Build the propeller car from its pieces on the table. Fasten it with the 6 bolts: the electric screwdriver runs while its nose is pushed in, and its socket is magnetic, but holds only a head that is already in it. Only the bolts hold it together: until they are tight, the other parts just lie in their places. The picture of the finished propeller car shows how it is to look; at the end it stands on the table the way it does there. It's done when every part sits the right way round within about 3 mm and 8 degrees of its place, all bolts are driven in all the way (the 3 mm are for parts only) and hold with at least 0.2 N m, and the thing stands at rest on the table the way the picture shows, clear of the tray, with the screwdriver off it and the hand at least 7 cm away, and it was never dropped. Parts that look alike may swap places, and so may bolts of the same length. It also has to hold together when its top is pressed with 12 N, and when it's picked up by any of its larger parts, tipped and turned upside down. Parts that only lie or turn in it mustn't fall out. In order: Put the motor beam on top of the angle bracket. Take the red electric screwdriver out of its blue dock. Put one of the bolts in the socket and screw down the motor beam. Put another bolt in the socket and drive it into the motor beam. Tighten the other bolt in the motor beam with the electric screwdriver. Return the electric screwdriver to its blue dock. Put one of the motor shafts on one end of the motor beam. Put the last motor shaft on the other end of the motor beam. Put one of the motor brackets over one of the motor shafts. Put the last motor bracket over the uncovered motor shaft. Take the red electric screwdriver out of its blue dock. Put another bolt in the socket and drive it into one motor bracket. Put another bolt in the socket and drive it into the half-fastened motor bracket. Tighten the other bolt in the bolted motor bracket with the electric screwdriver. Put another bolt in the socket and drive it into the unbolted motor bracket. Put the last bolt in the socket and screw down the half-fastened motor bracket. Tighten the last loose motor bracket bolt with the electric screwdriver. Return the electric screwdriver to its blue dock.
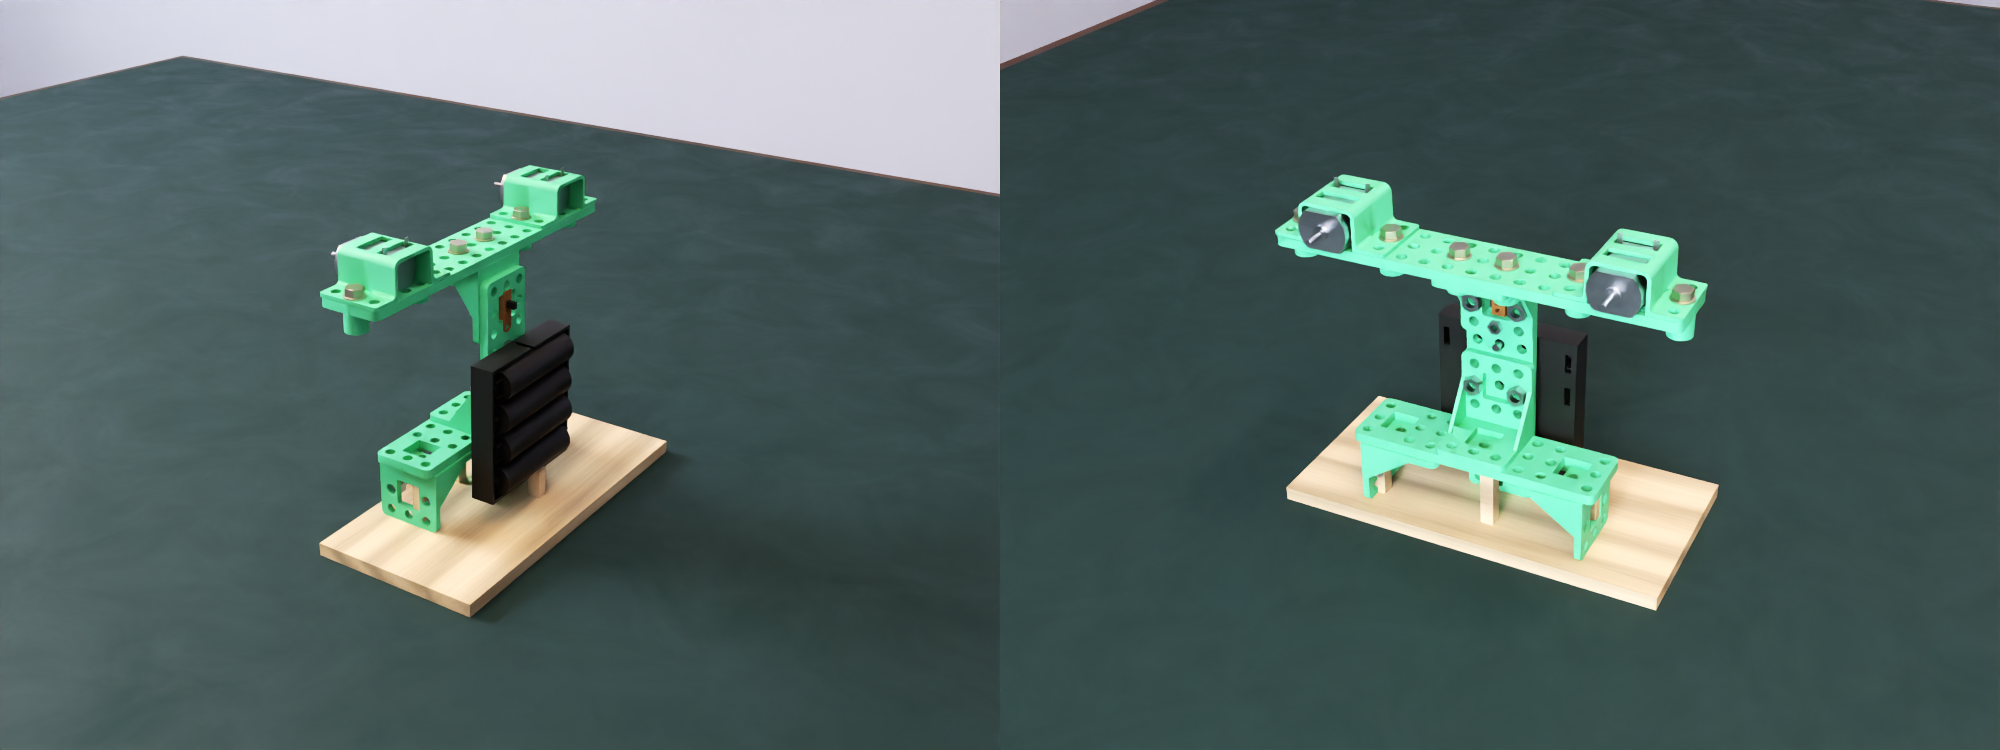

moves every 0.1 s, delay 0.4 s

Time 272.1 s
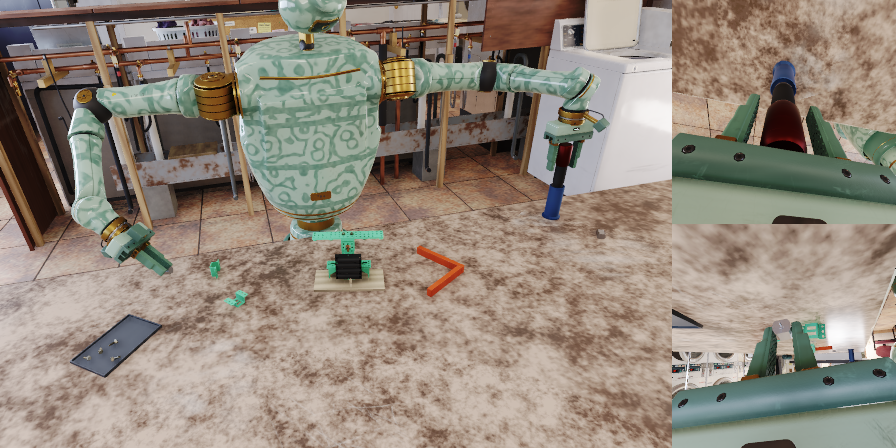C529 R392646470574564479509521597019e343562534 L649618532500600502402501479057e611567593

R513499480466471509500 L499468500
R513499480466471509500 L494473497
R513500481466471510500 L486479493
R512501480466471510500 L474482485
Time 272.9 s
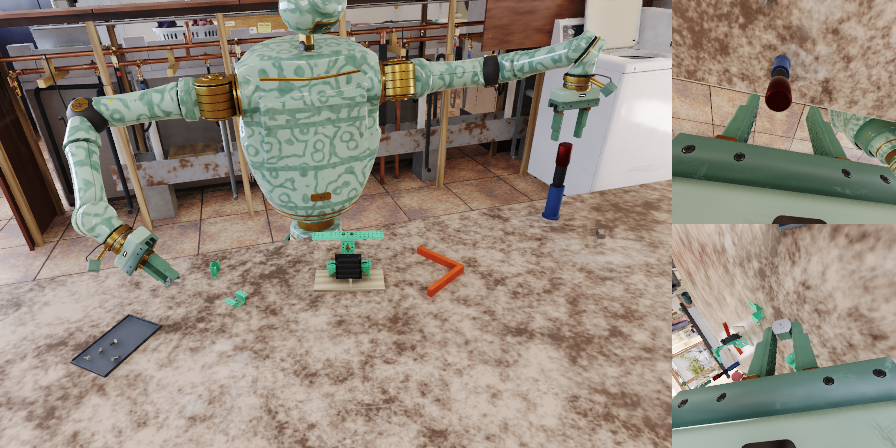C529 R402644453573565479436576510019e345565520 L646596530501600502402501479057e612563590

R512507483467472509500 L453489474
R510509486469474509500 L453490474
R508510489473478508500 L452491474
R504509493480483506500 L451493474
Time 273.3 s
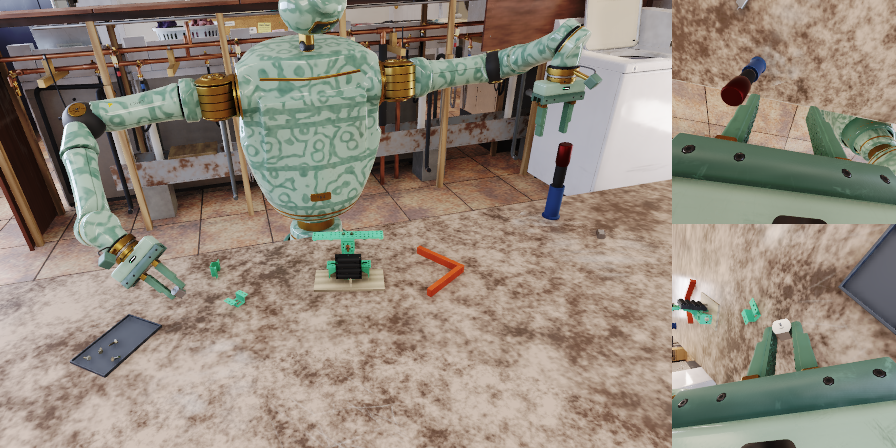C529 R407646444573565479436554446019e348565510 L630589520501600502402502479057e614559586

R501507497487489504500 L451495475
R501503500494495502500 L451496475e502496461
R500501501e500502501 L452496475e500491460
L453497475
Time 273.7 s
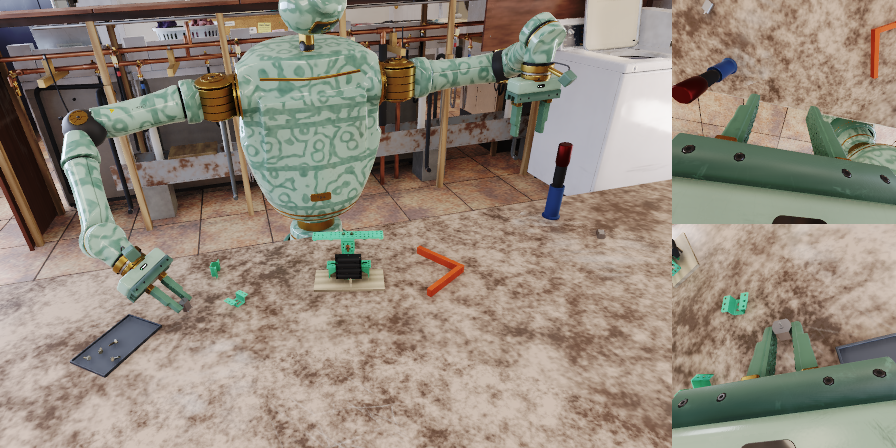C529 R412650437573565477460513409019e351568502 L609585508501600502402502479057e617558575

L454499473e494486458
Re500500500 L453500473
L454502476e488489457
L459506478499500501500
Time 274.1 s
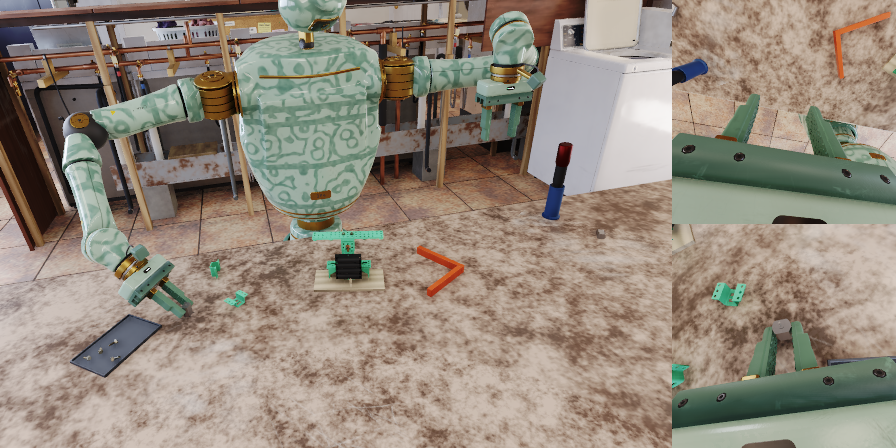C529 R412651436573565477470500405019e352569501 L588583497501600501402501479057e617556558

R500498499 L466507481
L477511489
L487511494
L495506497
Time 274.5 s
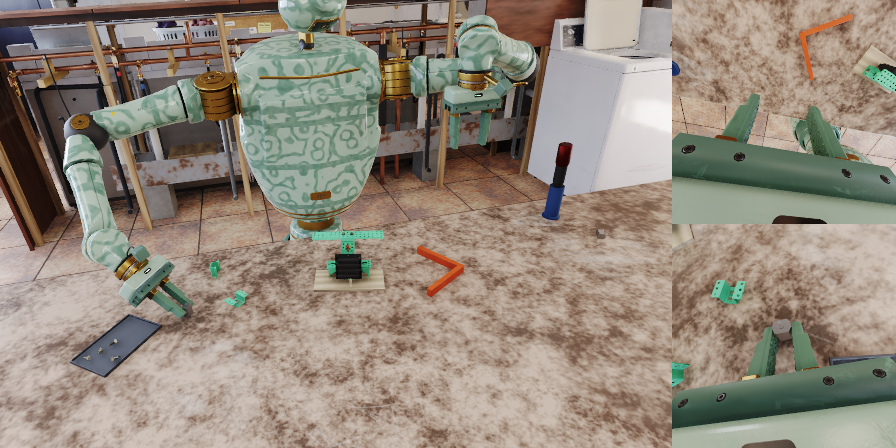C529 R412652436572565477469501405019e352569501 L569584486501600502402502479057e613551538

hold
hold
hold
hold
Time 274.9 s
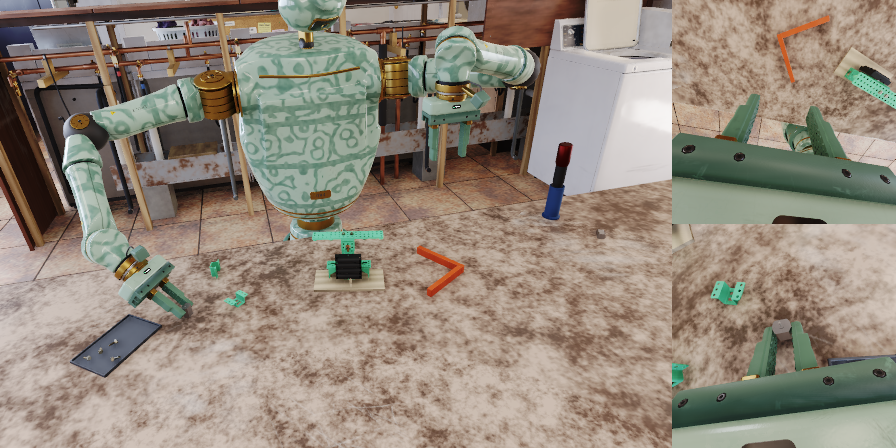C529 R412652436573565477469501405019e352569501 L558588481501600501402501479057e609551528

L500500501
hold
hold
hold
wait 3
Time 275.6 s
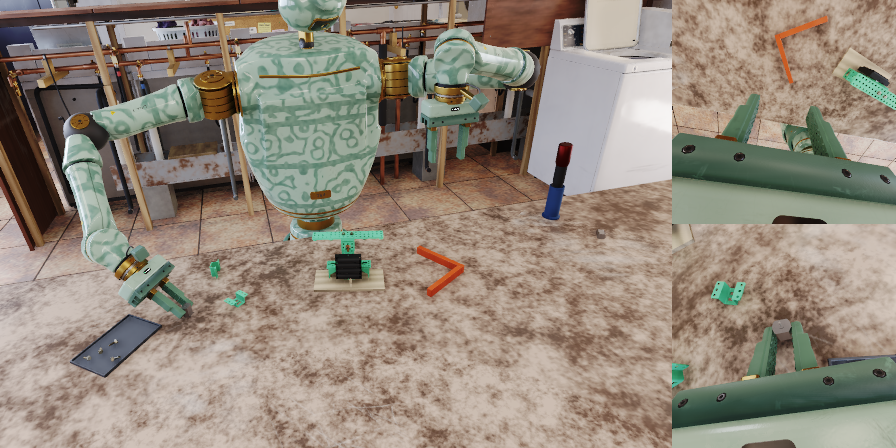C529 R412652436573565477469501405019e352569501 L557588480500600501402500479057e609552528

hold
R500501500
R500503500499500499500
R500504501
R500503501
R500502501
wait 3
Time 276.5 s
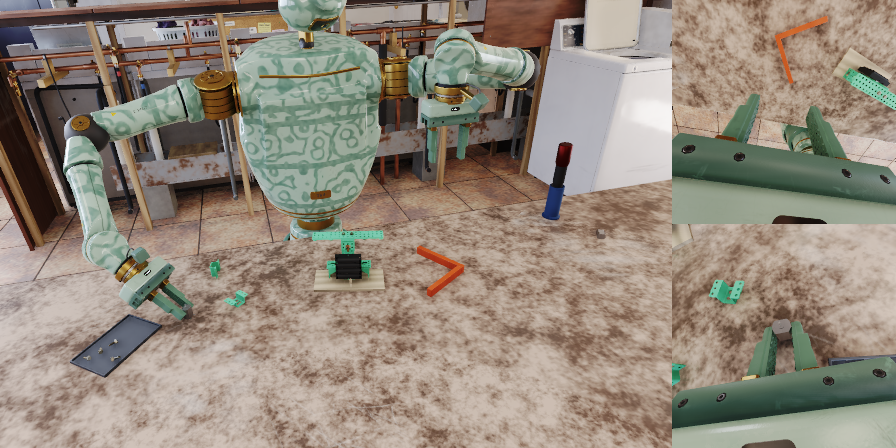C529 R412653436573564477469500405019e353570500 L557588480500600501402500479057e609552528

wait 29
R500500500500500500516
hold
hold
hold
hold
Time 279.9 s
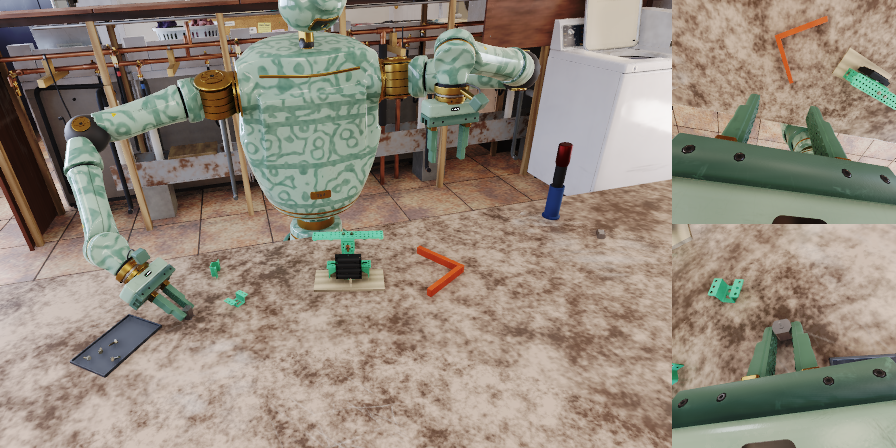C529 R412653436573564477469500405019e353570500 L557588480500600501402500479057e609552528

hold
R500498501
R500491501
R500484500501500501500
R500483500502500505500
R500485500503499510500
R501489501506499517500
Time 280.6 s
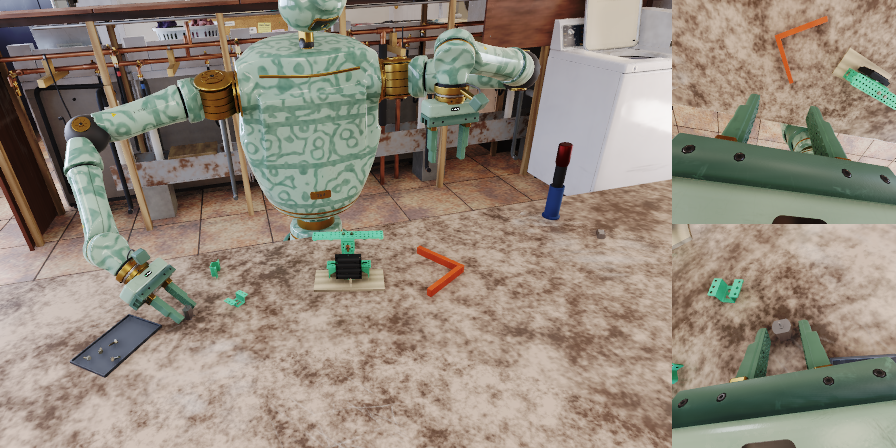C529 R412653436573564477469500405035e353570500 L557588480500600501402500479057e609552528

R501493501508500522500
R500494500508500526500
R499494500508500528500
R499493500508500528500e517490473
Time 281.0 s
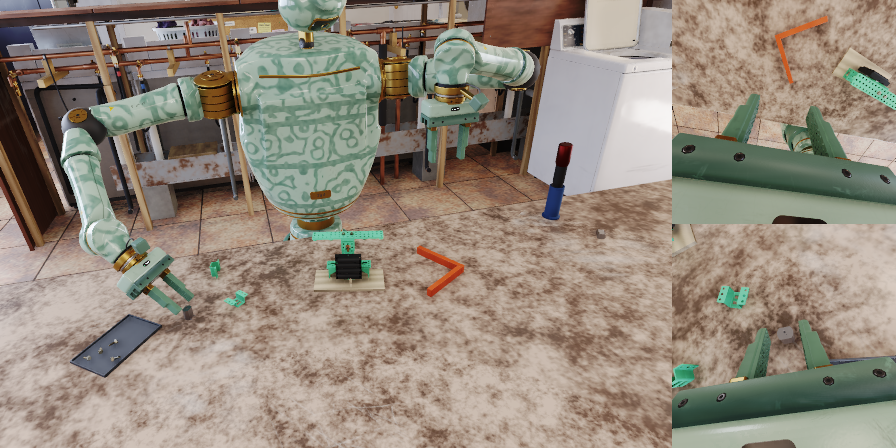C529 R412647436568570479470500405035e351566502 L557588480500600501402500479057e609552528

R500494500509500528500
R501499500509500528500
R501502499509500528500e537492461
R501505501509500528500
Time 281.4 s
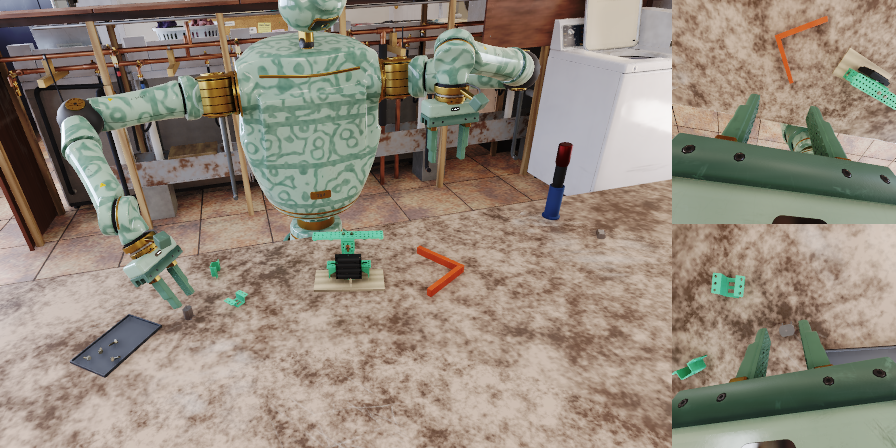C529 R412644436539591489470501405035e355559496 L557588480500600501402500479057e609552528

R501506502509500528500
R500507501509500528500e550504466
R500507501509500528500
R500507502509499528500e555515475
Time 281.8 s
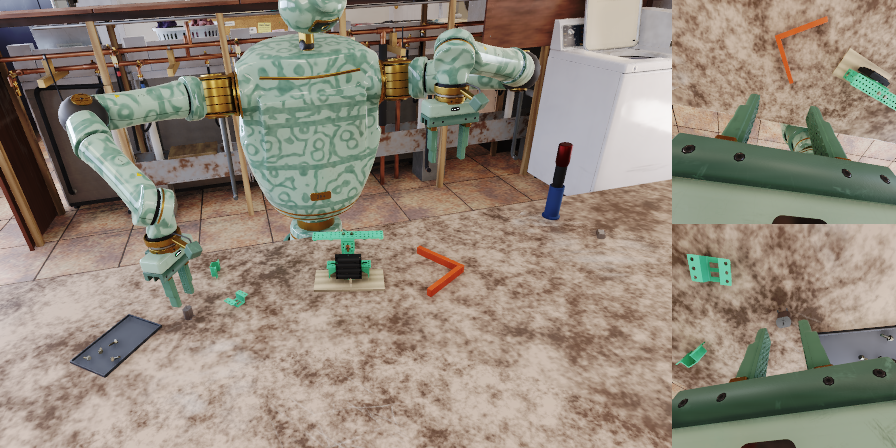C529 R412643435499600501469500405035e366555481 L558588480500600501402501479057e609552528

R500506502509499528500e555520480
R501506502509500526500e552524485
R501506502508500523500
R502505502506500518500e538521496
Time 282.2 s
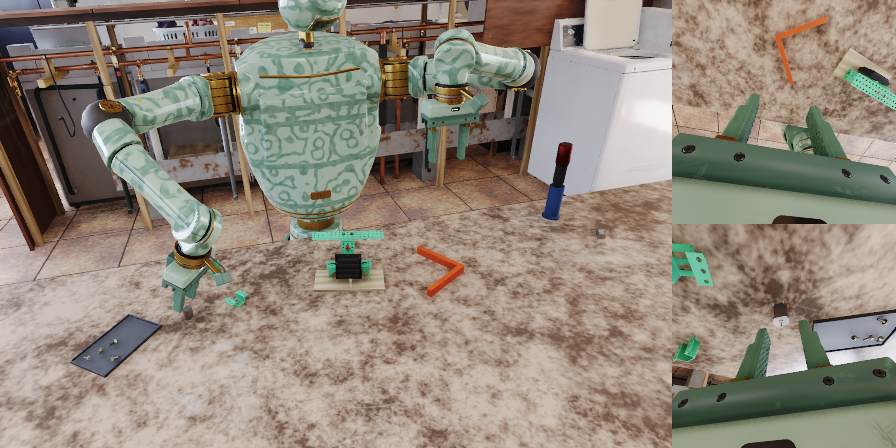C529 R412646435459590513469500405035e387556467 L557588480500600501402501479057e609552528

R501503502504500513500 L500499501
hold
R501501501501500502500
hold
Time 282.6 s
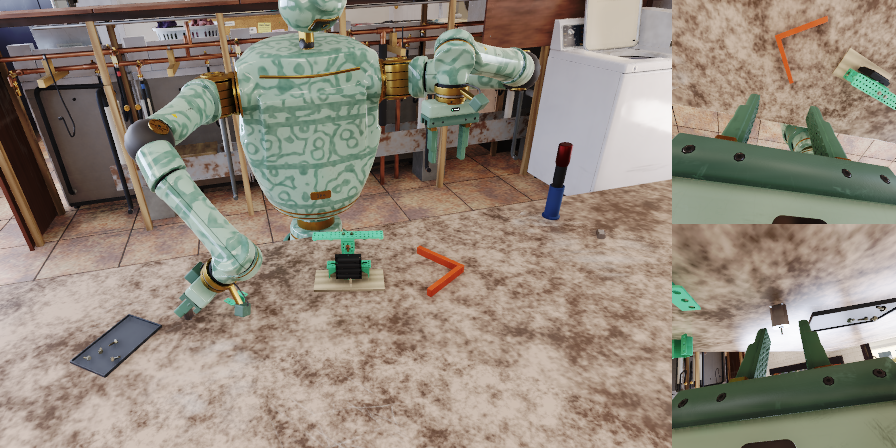C529 R412648435429567523469500405035e409565460 L558588480500600501402501479057e609552528

hold
hold
hold
hold
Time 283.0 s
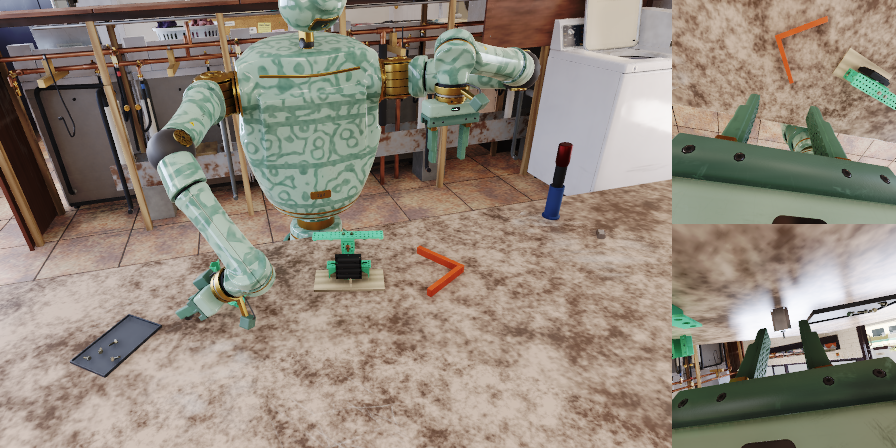C529 R412649436422557526469500405035e416569460 L558588480500600501402500479057e609552528

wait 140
R499499500500500499500
R499499500499499496500
R499498501497499491500
R498497501496500484500
R498496501494500479500e449489509
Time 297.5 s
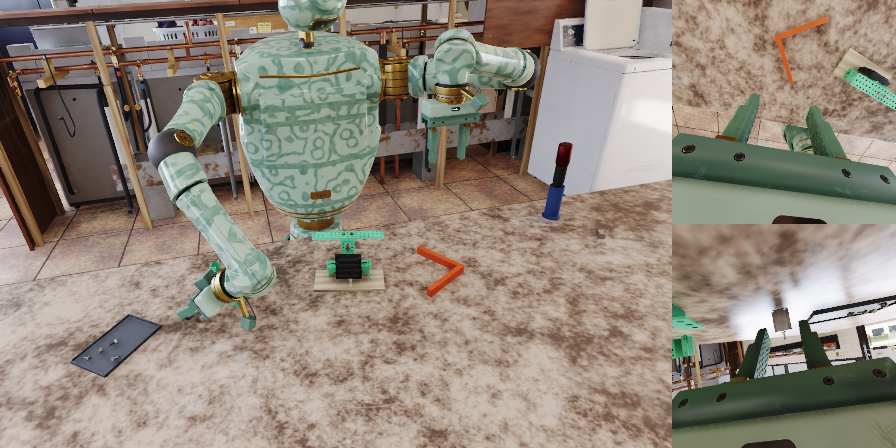C529 R412649436422557526469500405035e416569460 L558588480500600501402500479057e609552528

R499496501493499475500
R499495501492499472500
R500495500492500471500
R501495500492499471500
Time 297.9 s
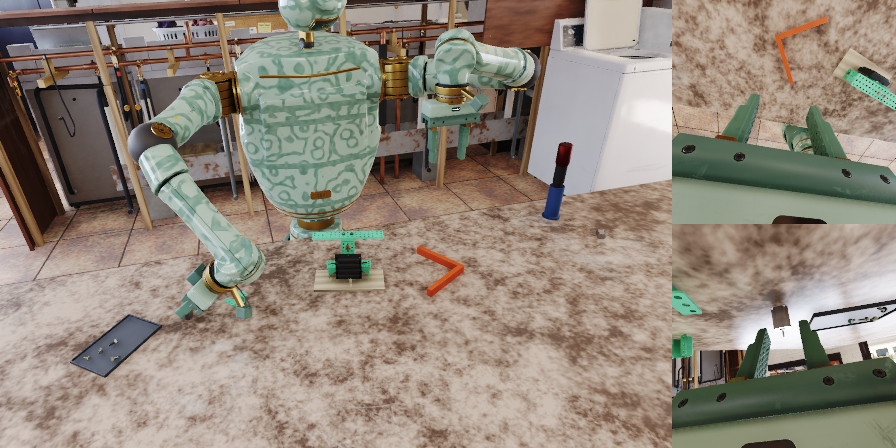C529 R412648436433571522470501405035e407566460 L558588480500600501402500479057e609552528

R501496501492499474500
R500496501493500477500
R500498500495500482500
R501500500496500488500
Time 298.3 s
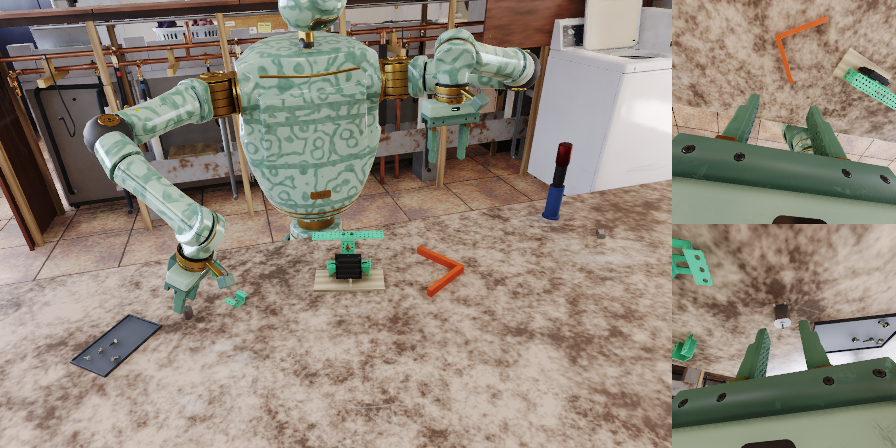C529 R412646436467594511472501404035e382563469 L558588480500600501402500479057e609552528

R501501500498500494500
hold
hold
hold
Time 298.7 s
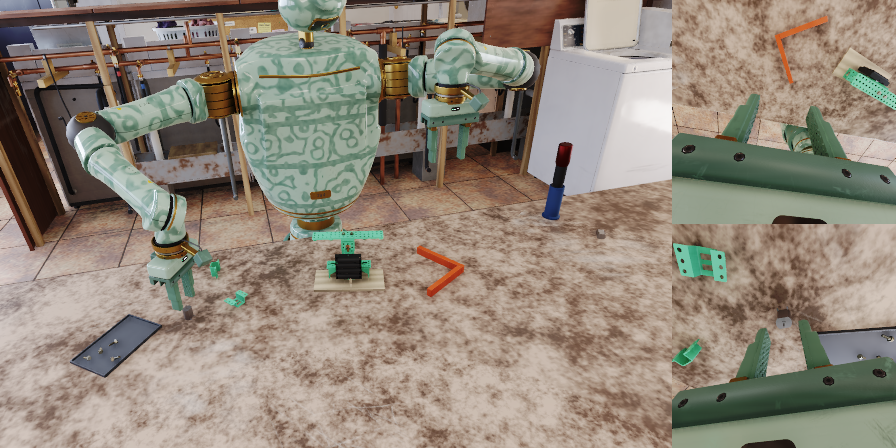C529 R412645436496600501473500404035e366565482 L557588480500600501402500479057e609552528

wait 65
R500500500501500502500
R500500500502500506500
R501500500504500513500
R501499501506500519500
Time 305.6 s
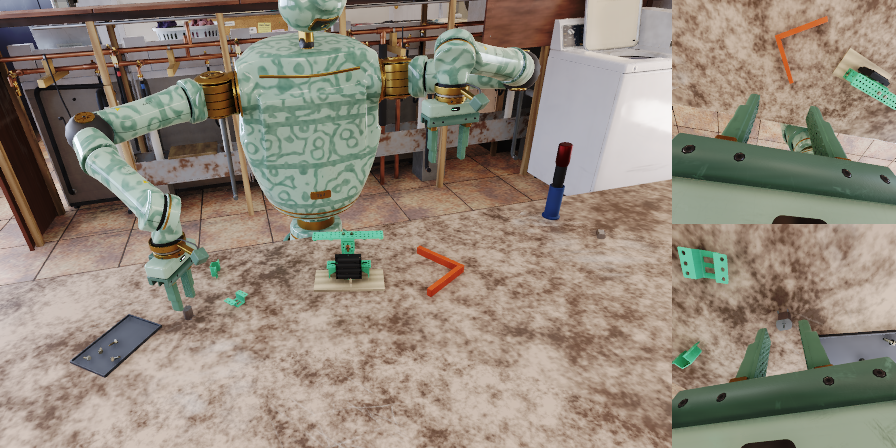C529 R412646436499600501473500404035e364565484 L558588480500600501402500479057e609552528

R501497500507501524500
R500496500508501527500
R500495500508501529500
R500495500508501529500
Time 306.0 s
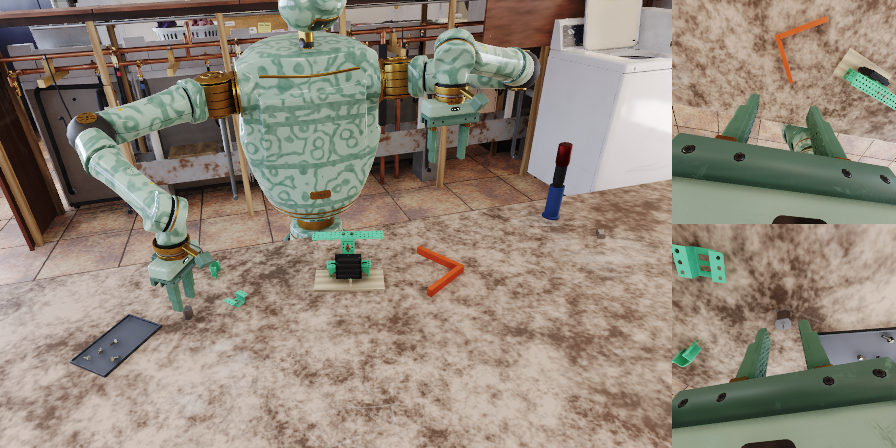C529 R412646436490599504472501404035e368565480 L557588480500600501402500479057e609552528

R499496501508501528500
R499497501507500526500
R500498500506500521500
R501499501504500515500
